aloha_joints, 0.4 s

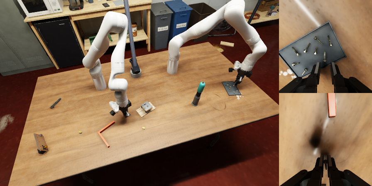R joints 49 41 39 118 -44 37 -49, 422 -184 37, -1 0 -100, -94 -35 1, 8. L joints -39 46 19 90 -19 47 18, 395 733 50, 0 0 -100, -74 68 0, 22. Camera 1001 -186 923, -64 13 -76, 26 96 -5
[-0.680, 0.809, 0.331, 1.569, -0.332, 0.819, 0.316, 0.26, 0.848, 0.717, 0.682, 2.055, -0.766, 0.643, -0.858, 0.09]

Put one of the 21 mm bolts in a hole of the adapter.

[-0.680, 0.809, 0.331, 1.569, -0.332, 0.819, 0.316, 0.26, 0.869, 0.652, 0.672, 2.028, -0.644, 0.683, -0.688, 0.01]
